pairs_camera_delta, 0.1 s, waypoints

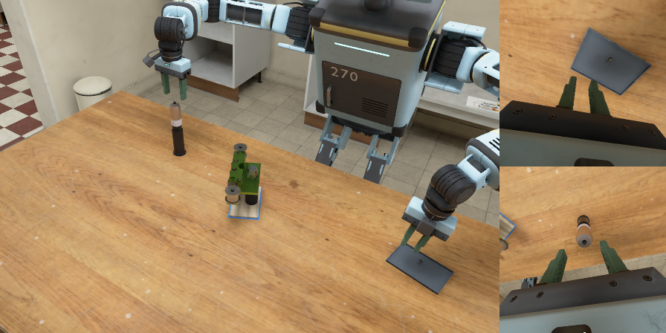R -245 -241 1311, -3 79 61, -85 -35 40, 59. L 415 199 1027, -20 76 61, 83 46 -30, 23. Base. Camera 861, 3 -79 -61

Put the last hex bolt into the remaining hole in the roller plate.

R: position x=-1 y=+1 z=+1 rotation rx=+0.1 ry=+0.0 rz=+0.0 | L: position x=+43 y=+23 z=+30 rotation rx=-2.2 ry=+13.9 rz=+0.6 | base forward=+0 left=+0 turn_left=+0.0
